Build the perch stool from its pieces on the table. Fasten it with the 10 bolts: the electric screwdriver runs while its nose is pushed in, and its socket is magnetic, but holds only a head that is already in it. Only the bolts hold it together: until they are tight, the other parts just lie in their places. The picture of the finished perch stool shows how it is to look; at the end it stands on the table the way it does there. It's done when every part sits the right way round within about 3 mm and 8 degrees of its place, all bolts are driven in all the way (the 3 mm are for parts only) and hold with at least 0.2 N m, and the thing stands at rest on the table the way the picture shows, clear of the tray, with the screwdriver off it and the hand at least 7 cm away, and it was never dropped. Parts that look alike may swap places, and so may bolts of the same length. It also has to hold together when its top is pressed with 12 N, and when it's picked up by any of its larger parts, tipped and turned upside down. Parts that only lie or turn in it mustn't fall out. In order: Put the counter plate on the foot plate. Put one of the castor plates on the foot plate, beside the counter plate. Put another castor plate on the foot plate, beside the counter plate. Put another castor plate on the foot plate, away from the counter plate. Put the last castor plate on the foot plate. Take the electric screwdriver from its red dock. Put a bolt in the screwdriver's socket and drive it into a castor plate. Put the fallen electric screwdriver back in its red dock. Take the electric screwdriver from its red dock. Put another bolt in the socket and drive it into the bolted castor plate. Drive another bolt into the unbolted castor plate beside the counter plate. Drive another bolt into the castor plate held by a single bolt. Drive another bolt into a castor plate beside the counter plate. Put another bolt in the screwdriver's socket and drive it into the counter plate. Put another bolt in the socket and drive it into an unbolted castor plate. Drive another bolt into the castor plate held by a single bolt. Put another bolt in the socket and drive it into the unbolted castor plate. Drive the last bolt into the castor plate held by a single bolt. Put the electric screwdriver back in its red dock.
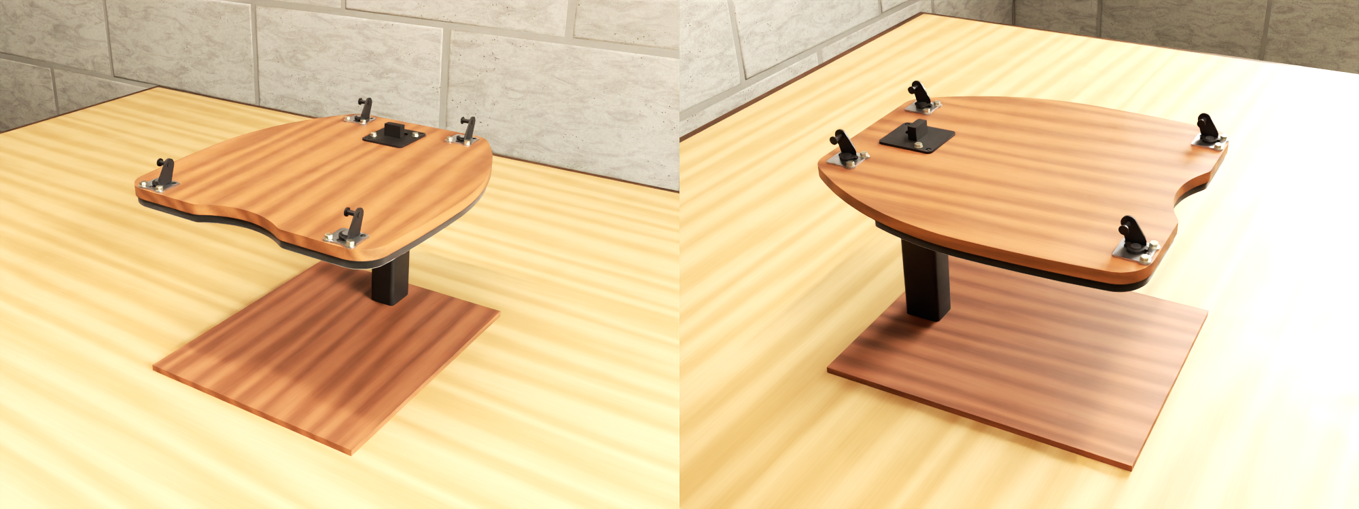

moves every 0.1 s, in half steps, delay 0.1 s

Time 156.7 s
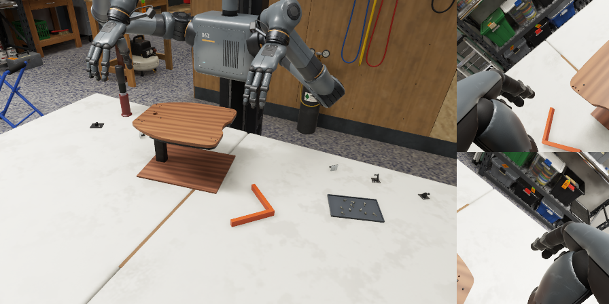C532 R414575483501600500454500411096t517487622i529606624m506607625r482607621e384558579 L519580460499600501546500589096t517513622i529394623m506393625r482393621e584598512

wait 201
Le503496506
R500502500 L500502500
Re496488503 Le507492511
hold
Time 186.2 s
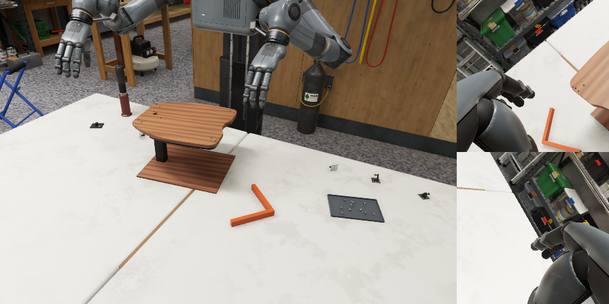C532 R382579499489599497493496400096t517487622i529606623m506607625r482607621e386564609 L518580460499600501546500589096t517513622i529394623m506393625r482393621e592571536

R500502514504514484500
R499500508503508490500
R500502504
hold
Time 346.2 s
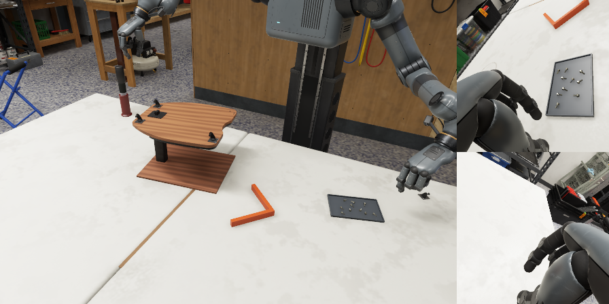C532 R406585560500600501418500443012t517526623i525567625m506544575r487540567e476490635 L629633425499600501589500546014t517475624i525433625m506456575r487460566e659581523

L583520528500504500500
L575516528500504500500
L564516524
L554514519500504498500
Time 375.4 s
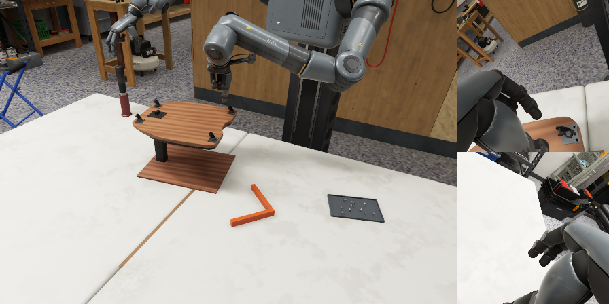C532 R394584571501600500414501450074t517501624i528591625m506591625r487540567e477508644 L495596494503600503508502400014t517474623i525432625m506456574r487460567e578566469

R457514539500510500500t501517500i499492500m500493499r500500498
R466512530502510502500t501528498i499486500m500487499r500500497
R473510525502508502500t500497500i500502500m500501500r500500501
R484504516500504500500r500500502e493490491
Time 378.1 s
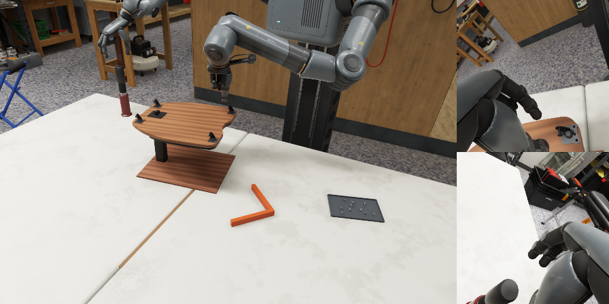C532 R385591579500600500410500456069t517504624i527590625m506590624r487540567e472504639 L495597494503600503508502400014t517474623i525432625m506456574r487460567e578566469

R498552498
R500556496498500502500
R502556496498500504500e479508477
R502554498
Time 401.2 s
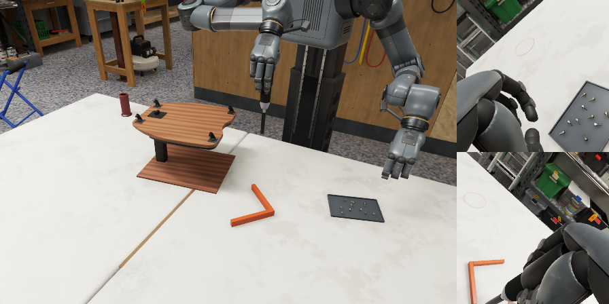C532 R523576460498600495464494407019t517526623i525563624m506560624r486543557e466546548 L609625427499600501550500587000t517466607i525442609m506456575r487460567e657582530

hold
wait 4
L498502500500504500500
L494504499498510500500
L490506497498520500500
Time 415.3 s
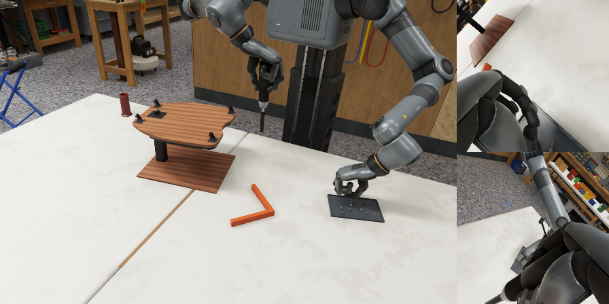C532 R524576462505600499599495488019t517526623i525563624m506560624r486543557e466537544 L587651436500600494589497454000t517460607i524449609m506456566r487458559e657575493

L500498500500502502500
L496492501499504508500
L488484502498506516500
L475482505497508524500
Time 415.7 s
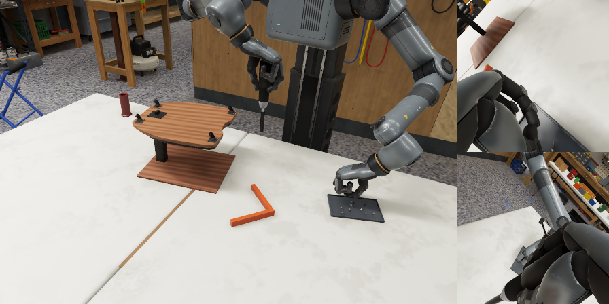C532 R524576462505600499599495488019t517526623i525563624m506560624r486543557e466537544 L587650436495600493588501452000t517460607i524449609m506456566r487458559e657575494

L465484508496512530500
L453486508496514534500
L442484509496514536500
L436482512496514536500
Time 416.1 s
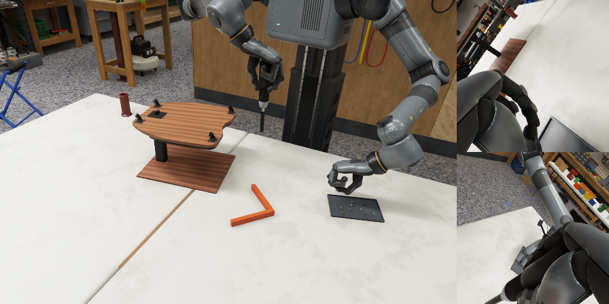C532 R524576462505600499599495488019t517526623i525563624m506560624r486543557e466537544 L577646438472596492581519444000t517460607i524449609m506456566r487458559e654579496

L434480516498514534500
L435478518498514534500
L441474521496514534500
L442470525496512536500
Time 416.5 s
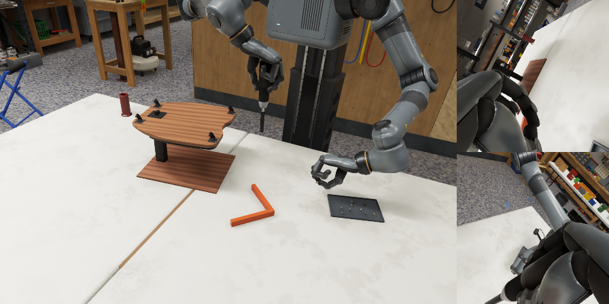C532 R524576462505600499599495488019t517526623i525563624m506560624r486543557e466537544 L562641441447584494567537435000t517460607i524449609m506456566r487458559e647584496

L446470532496512534500
L449468534496514534500
L451462534496514534500
L455460535498514534500
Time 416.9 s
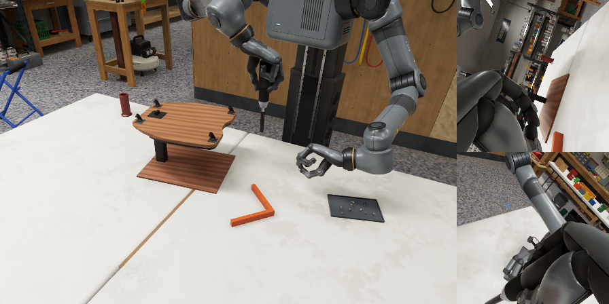C532 R524576462505600499599495488019t517526623i525563624m506560624r486543557e466537544 L549633448426567497548550428000t517460607i524449609m506456566r487458559e641588499

L459460535498514534500
L461462535496514534500
L463464536496514534500
L464468532498514536500
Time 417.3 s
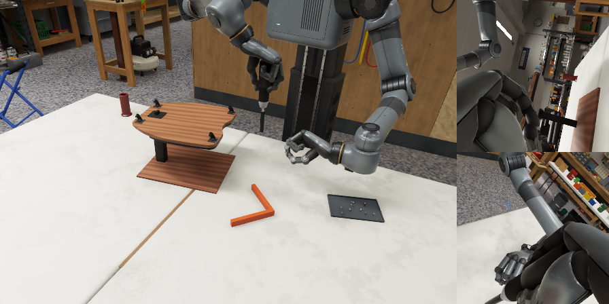C532 R524576462505600499599495488019t517526623i525563624m506560624r486543557e466537544 L540624456412546504526557422000t517460607i524449609m506456566r487458559e635592502

L467472526498514536500
L469480520496514534500
L472484513496514532500
L475486507497512526500
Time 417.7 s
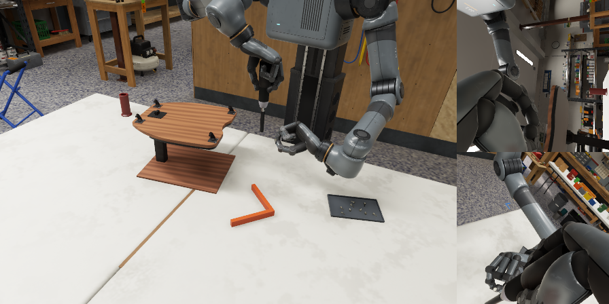C532 R524576462505600499599495488019t517526623i525563624m506560624r486543557e466537544 L533617461403521513502559419000t517460607i524449609m506456566r487458559e626594500

L479490505498508518500
L488496502499504510500
L498498502
hold
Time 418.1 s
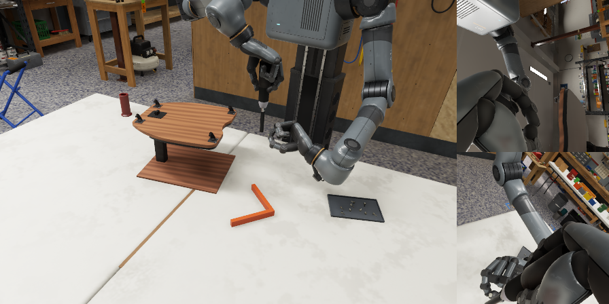C532 R524576462505600499599495488019t517526623i525563624m506560624r486543557e466537544 L529615462402510518491557419000t517460607i524449609m506456566r487458559e621595498

hold
L500500500
hold
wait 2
L492500501
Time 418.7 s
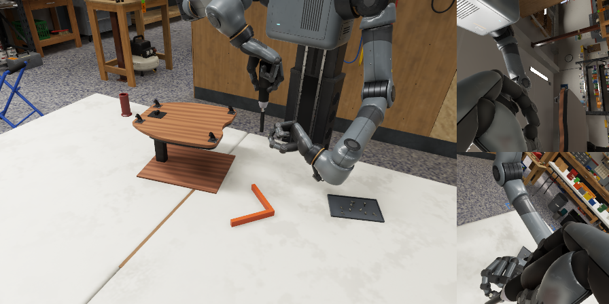C532 R524576462505600499599495488019t517526623i525563624m506560624r486543557e466537544 L529615462402510518491557419000t517460607i524449609m506456566r487458559e621595498

L484500500
L480500500
L482500500
L486498500
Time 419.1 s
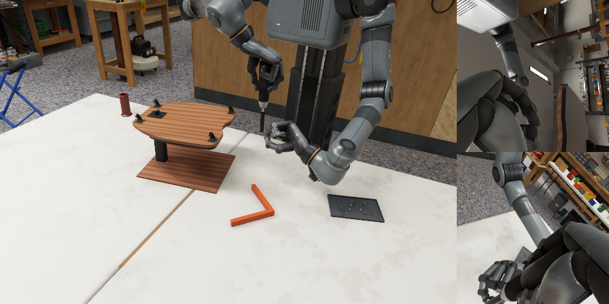C532 R524576462505600499599495488019t517526623i525563624m506560624r486543557e466537544 L525615462402510518491557419000t517460607i524449609m506456566r487458559e619595497

L488498501e497498494
L494498501
L500496502
L500494502
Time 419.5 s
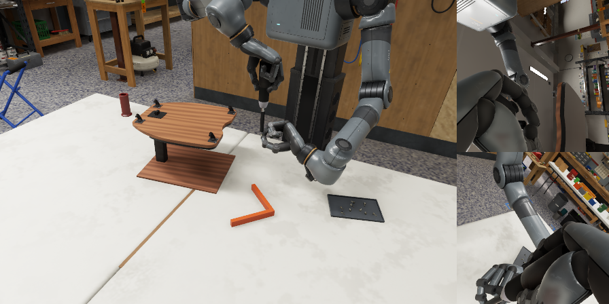C532 R524576462505600499599495488019t517526623i525563624m506560624r486543557e466537544 L524615462402510518491557419000t517460607i524449609m506456566r487458559e618594496

L500494502
L500496502
hold
L500500502
hold
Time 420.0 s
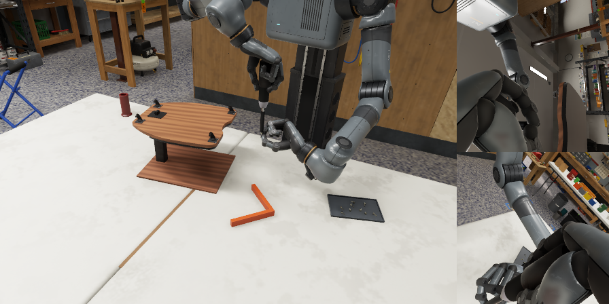C532 R524576462505600499599495488019t517526623i525563624m506560624r486543557e466537544 L523614462402510518491557419000t517460607i524449609m506456566r487458559e619594497

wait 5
R502500500
hold
R500500500
R500500500
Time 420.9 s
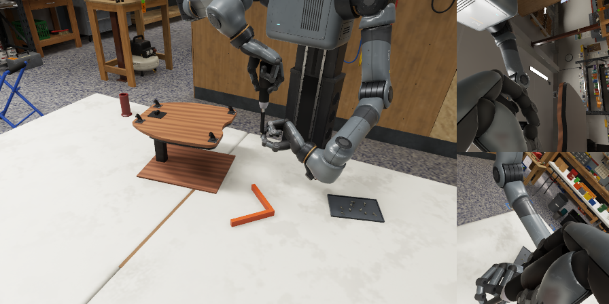C532 R524576462505600499599495488019t517526623i525563624m506560624r486543557e467537544 L523614462402510518491557419000t517460607i524449609m506456566r487458559e619595497

R502500500
R502500500
hold
R500500500
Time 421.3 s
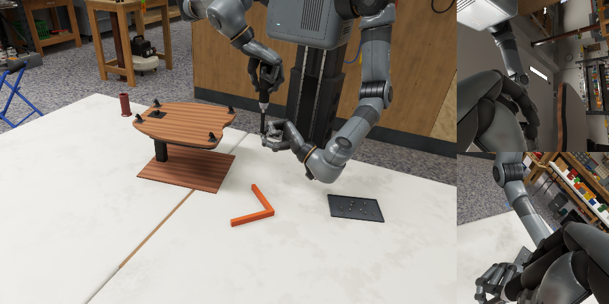C532 R524577461505600499599495488019t517526623i525563624m506560624r486543557e467537544 L523614462402510518491557419000t517460607i524449609m506456566r487458559e619595497

R502502500
hold
hold
hold
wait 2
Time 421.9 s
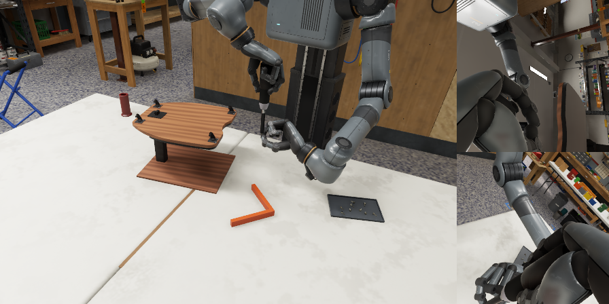C532 R524577461505600499599495488019t517526623i525563624m506560624r486543557e467537544 L523614462402510518491557419000t517460607i524449609m506456566r487458559e619595497

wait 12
R500498502
hold
R500500500t505535487
hold
hold
Rt505535486
Ri498477490
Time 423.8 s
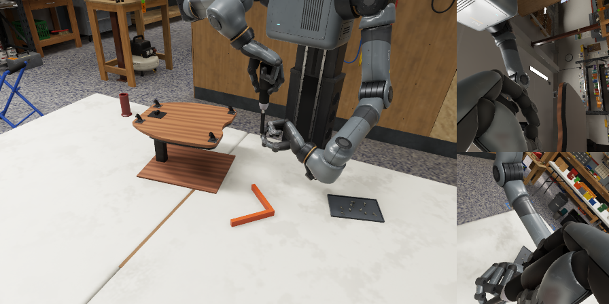C532 R524577461505600499599495488019t516526623i525563624m506560624r486543557e467537544 L523614462402510518491557419000t517460607i524449609m506456566r487458559e619595497

Rt506535486
hold
hold
R504500499
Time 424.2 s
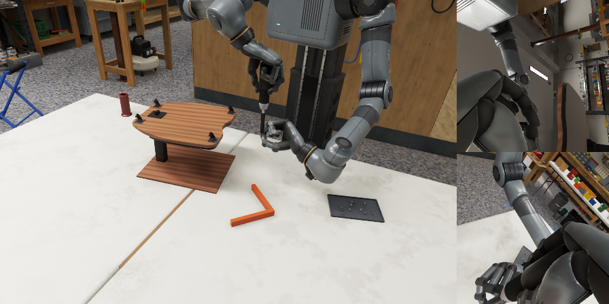C532 R524577461505600499599495488019t516526623i525563624m506560624r486543557e467537544 L523614462402510518491557419000t517460607i524449609m506456566r487458559e619595497

hold
hold
R498498504
R495500507
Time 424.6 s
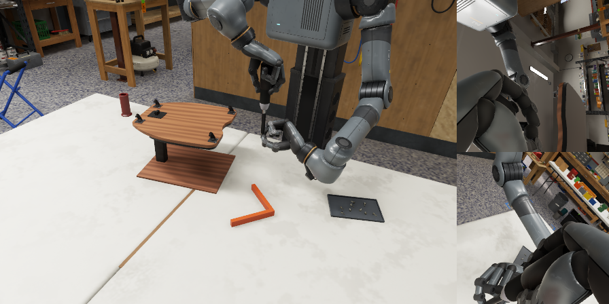C532 R524577461505600499599495488019t516526623i525563624m506560624r486543557e467537544 L523614462402510518491557419000t517460607i524449609m506456566r487458559e619595497

R495500509
R500500504
R504500497
R507500493
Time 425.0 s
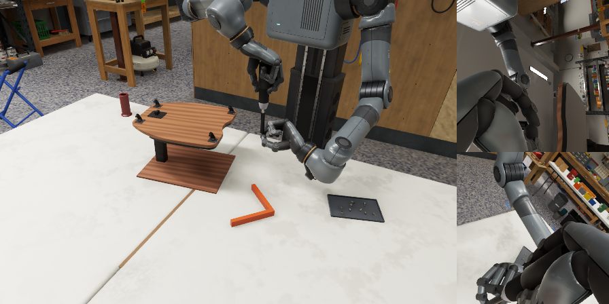C532 R524577462505600499599495488019t517526623i525563624m506560624r486543557e467538544 L523614463402510518491557419000t517461607i524449609m506456566r487458559e619595497

R507500493
R502500498
R495500505
R491500507
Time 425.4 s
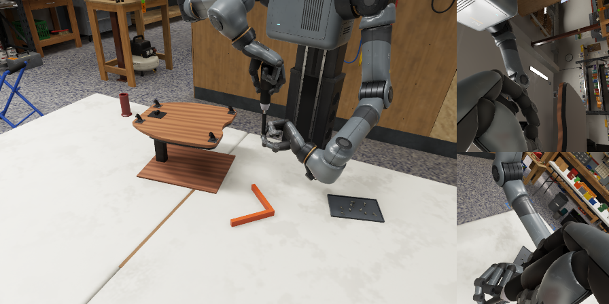C532 R524577461505600499599495488019t517526623i525563624m506560624r486543557e467538544 L523614462402510518491557419000t517461608i524449609m506456566r487458559e619595497

R491500507
R498500502
R504500497
R507500493
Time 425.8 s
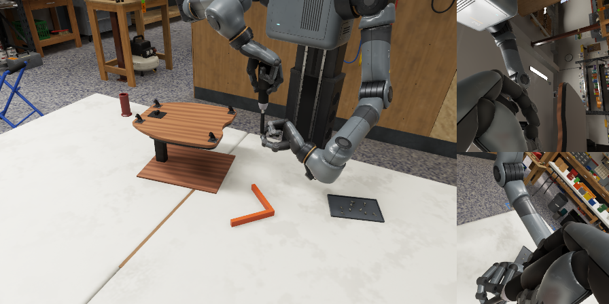C532 R524577461505600499599495488019t517526623i525563624m506560624r486543557e467538544 L523614463402510518491557419000t517461608i524449609m506456566r487458559e618595497

R507500493
R502500498
R497498506
R495498507
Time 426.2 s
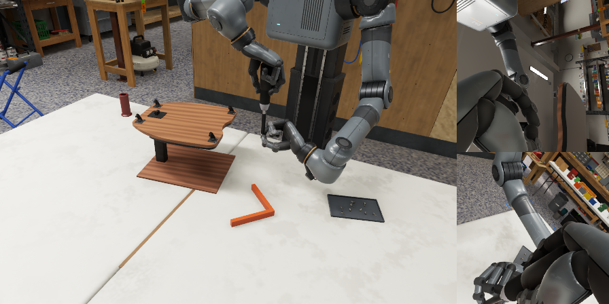C532 R524577461505600500599495488019t517526623i525563624m506560624r486543557e467538543 L523614462402510518491557419000t518461608i524449609m506456566r487458559e619595497

R495500505
R500500504
R504500500500502500500
R504500500500516500500
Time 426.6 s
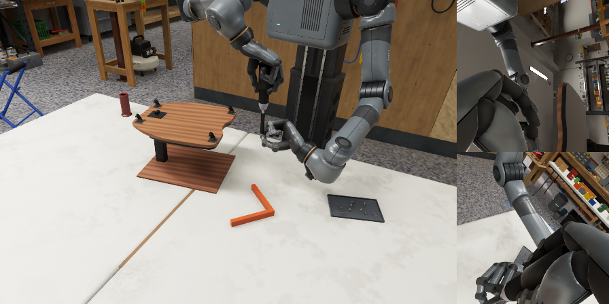C532 R524577461505600499599495488019t517526623i525563624m506560624r486543557e467538544 L523614463402510518491557419000t518461608i524449609m506456566r487458559e619595497

R500500502500530500500 Lt500497498
R498500504500536500500
R498500502500536500500
R500500502500534500500 Lt501496498
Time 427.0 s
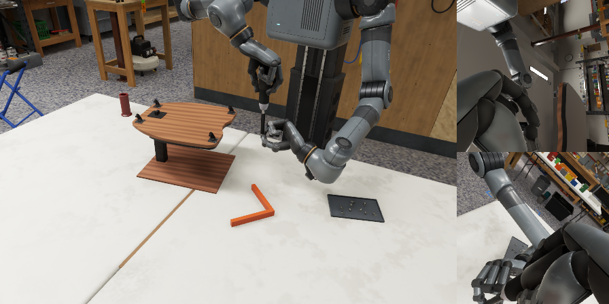C532 R524577461504600498593495463019t517526623i525563624m506560624r486543557e463538550 L523614463402510518491557419000t517461607i524450609m506456566r487458559e619595497

R502500502500536500500
R500500502500536500500
R500500502500536500500
R500500504500536500500
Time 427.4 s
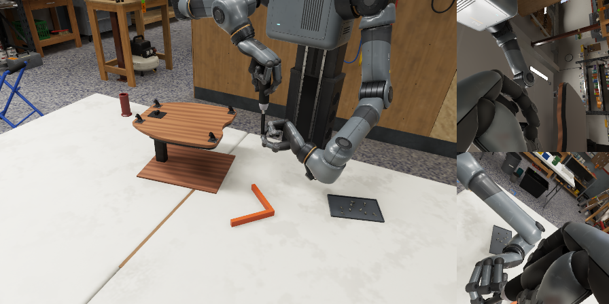C532 R524577461504600497579495439019t517526623i525563624m506560624r486543557e460538555 L523614462402510518491557419000t517461607i524450609m506456566r487458559e618595497

R500500504500536500500
R500500502500534500500
R500500502500536500500
R502500502500536500500
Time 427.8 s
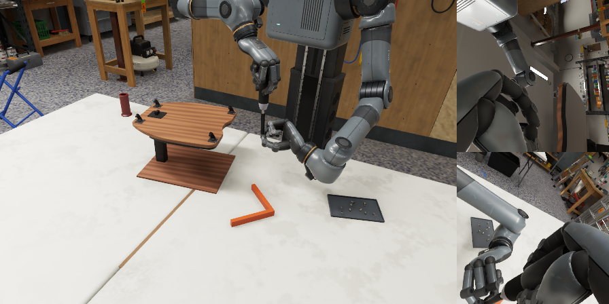C532 R523577461503600496559495419019t517526623i525563624m506560624r486543557e458538558 L523614462402510518491557419000t517461607i524450609m506456566r487458559e618595497

R502500502500536500500
R500500502500536500500
R500500502500536500500
R502498502500536500500
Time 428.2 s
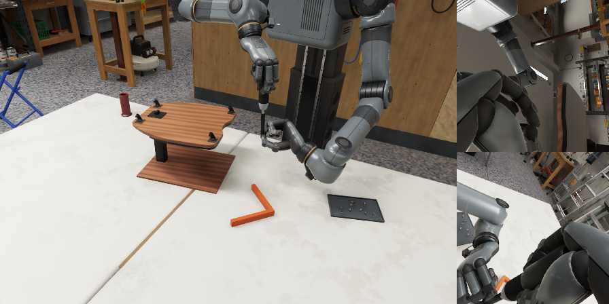C532 R523577461502600495534495406019t517526623i525563624m506560624r486543557e458541559 L523614463402510518491557419000t517461607i524450609m506456566r487458559e618595497

R502500502500536500500
R502500502500534502500
R500500504500534502500
R502500502500536500500
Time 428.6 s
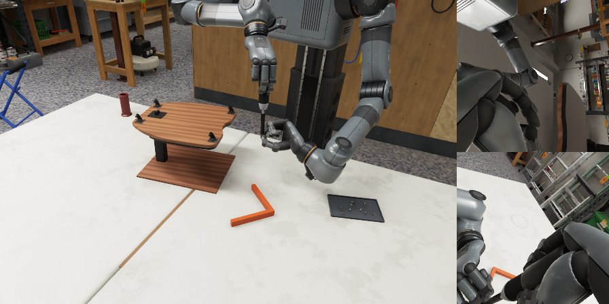C532 R523577461500600495508495400019t517526623i525563624m506560624r486543557e460544557 L523614462402510518491557419000t517461607i524450609m506456566r487458559e619595497

R502498502500536500500
R502498502500536500500
R502500502500536500500
R502500502500536502500
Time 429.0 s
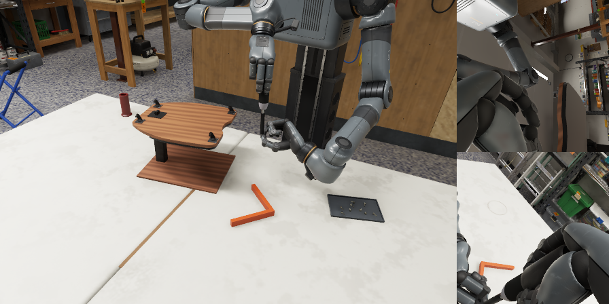C532 R523577462499600495480495402019t517526623i525563624m506560624r486543557e463546553 L523614462402510518491557419000t517461607i524450609m506456566r487458559e619595497

R502500502500534502500
R502498500500520500500
hold
hold
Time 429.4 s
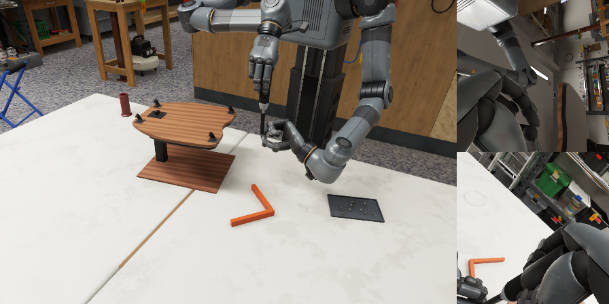C532 R523577462498600495464495407019t517526623i525563624m506560624r486543557e466547549 L523614462402510518491557419000t517461607i524450609m506456566r487458559e619595497

R500500502
Re615684516
hold
L502504500t502497499i500502499
